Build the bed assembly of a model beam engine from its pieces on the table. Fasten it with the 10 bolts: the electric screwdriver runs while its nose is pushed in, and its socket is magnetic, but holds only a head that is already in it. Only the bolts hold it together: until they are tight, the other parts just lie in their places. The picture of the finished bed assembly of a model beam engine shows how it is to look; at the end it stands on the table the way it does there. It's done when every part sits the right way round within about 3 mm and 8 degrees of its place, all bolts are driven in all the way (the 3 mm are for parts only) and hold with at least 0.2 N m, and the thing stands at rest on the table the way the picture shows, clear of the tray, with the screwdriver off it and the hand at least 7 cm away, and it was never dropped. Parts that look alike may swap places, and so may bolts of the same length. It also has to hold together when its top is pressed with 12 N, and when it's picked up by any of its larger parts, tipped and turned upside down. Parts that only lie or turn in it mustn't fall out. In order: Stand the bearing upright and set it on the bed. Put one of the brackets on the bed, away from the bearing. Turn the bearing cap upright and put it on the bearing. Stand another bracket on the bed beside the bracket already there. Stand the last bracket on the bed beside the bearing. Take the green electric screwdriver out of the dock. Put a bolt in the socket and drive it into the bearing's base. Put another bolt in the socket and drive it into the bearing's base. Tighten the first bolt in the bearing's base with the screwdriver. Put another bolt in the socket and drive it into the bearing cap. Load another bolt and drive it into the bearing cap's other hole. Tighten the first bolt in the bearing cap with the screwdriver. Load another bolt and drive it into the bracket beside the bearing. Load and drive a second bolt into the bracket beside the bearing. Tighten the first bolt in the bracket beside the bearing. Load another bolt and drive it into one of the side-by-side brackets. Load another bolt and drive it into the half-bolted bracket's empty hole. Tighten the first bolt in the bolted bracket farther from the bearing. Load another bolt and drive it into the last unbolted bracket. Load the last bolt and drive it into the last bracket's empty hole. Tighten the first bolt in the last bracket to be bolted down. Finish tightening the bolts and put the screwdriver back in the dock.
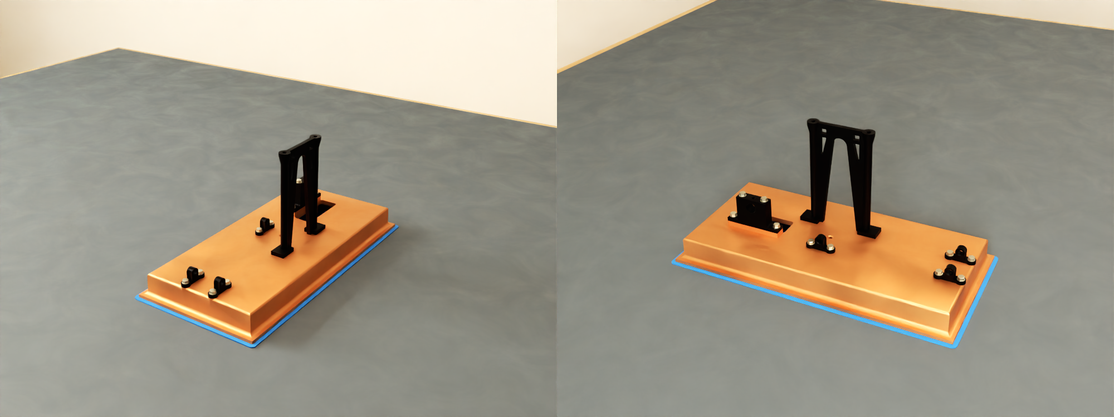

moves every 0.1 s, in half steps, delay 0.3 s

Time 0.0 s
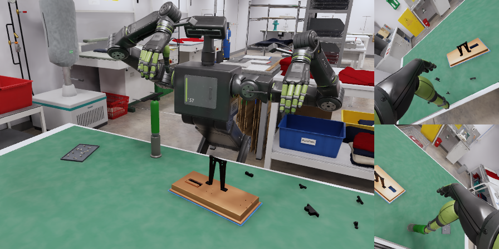C521 R475551506500600500456500410096t515488623i521606624m504606625r487607622l472604602e427536566 L583572483499600500545500589096t515512623i521394624m504394625r487393622l472396602e639577529

R498498502 L498498502
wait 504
L500496502
R500492502 L500490502
R500480502e502480498 L498478502
R498466502e500464498 L498466502
R498456502e498454500 L498456502
R498448502e500448498 L498448502
R498438502e500440498 L500438502
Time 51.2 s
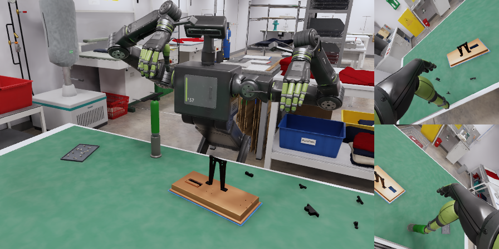C521 R475549507500600500456500410096t515488623i521606624m504606625r487607622l472604602e427534566 L583569483499600500545500589096t515512623i521394624m504394625r487393622l472396602e639575529

R499434504e498434498 L500434502
R499434504e495430495 L500432502
R500436502e494428491 L498434502
R498440502e490430488 L497440504
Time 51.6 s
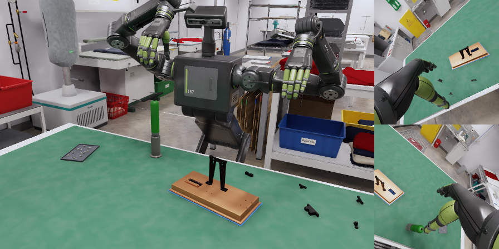C521 R475538506500600500455500410096t515488623i521606624m504606625r487607622l472604602e428523566 L583558482499600500545500589096t515512623i521394624m504394625r487393622l472396602e639564529

R498446502e486436485 L498446502
R500458502e484444485 L500456502
R500470502e482454485 L500470502
R497484504e484470485 L500484502
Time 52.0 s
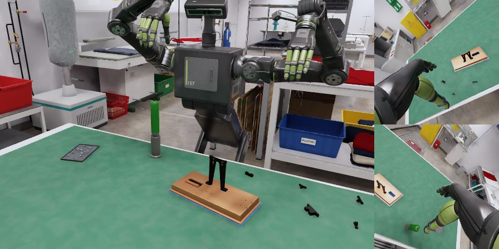C521 R475524506500600500456500410096t515488623i521606624m504606625r487607622l472604602e429510568 L583544483500600500545500589096t515512623i521394624m504394625r487393622l472396602e639550529

Re488486488
hold
L497498504
hold
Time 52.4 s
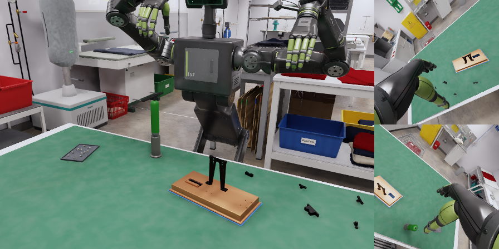C521 R475517506500600500456500410096t515488623i521606624m504606625r487607622l472604602e427501566 L583537482499600500545500589096t515512623i521394624m504394625r487393622l472396602e639543529

hold
B501502500
B504511499
B509524499
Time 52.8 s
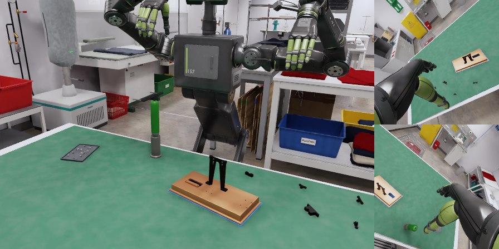C521 R475517506500600500456500410096t515488623i521606624m504606625r487607622l472604602e427501566 L583537482500600500545500589096t515512623i521394624m504394625r487393622l472396602e639543529

B513536498
R512500488 B515542498
B515541498
B513533498
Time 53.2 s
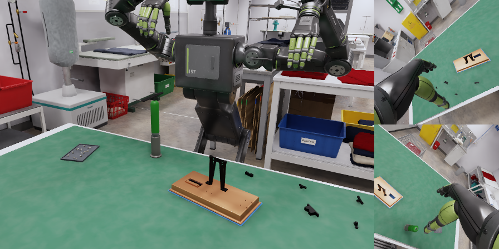C521 R478517503500600500455500411096t515488623i521606624m504606625r487607622l472604602e434501559 L586536478500600500545500589096t515512623i521394624m504394625r487393622l472396602e646543522

B508521498
hold
hold
hold
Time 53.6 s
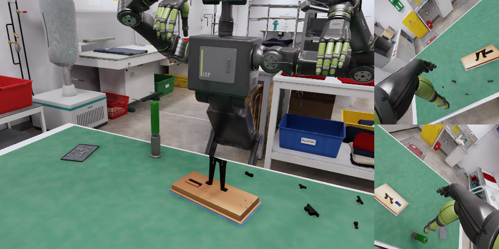C521 R492517488499600501455500411096t515488623i521606624m504606625r487607622l472604602e443501549 L600538463499600501546500589096t515512623i521394624m504394625r487393622l472396602e655543511

hold
hold
hold
hold
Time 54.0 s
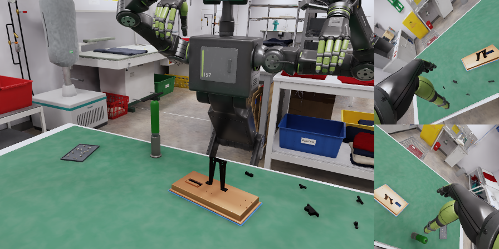C521 R490517490500600500454500411096t515488623i521606624m504606625r487607622l472604602e444501549 L598536465500600500546500589096t515512623i521394624m504394625r487393622l472396602e656543510

hold
hold
hold
hold
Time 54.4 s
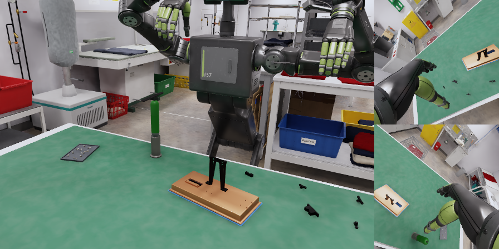C521 R492517488500600500455500411096t515488623i521606624m504606625r487607622l472604602e444501548 L599538463499600501546500589096t515512623i521394624m504394625r487393622l472396602e656543509

hold
hold
hold
hold
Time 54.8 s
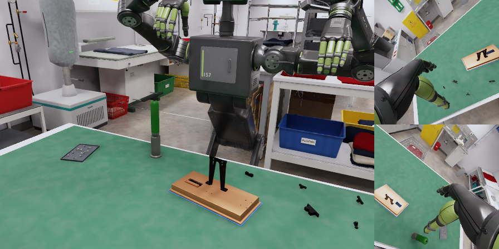C521 R492517488500600500455500411096t515488623i521606624m504606625r487607622l472604602e444501548 L599537463500600500546500589096t515512623i521394624m504394625r487393622l472396602e656543509

hold
hold
hold
hold
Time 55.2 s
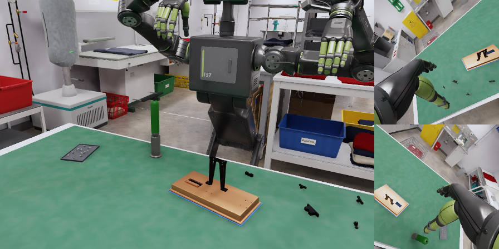C521 R492517488500600500455500411096t515488623i521606624m504606625r487607622l472604602e444501548 L599537463500600500546500589096t515512623i521394624m504394625r487393622l472396602e656543509

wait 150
Li498500500m500512501r500507501l500501500
Li496500500m500543488r500533498l502518507
Li495500500m501559464r502562474l505549500
Lm502545454r502556453l507563475
Li498500500m502521464r503533451l505546453
Lm501505484r502508471l503518460
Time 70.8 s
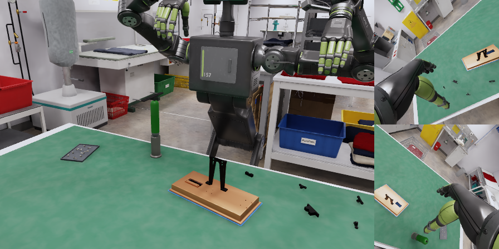C521 R492517488500600500455500411096t515488623i521606624m504606625r487607622l472604602e444501548 L599537463500600500546500589088t515512623i518395624m504422621r487414622l473405607e656543509

Lm500502493l500501479
Lm500501495l501500496
Lm500500497r500499496l501499496
hold
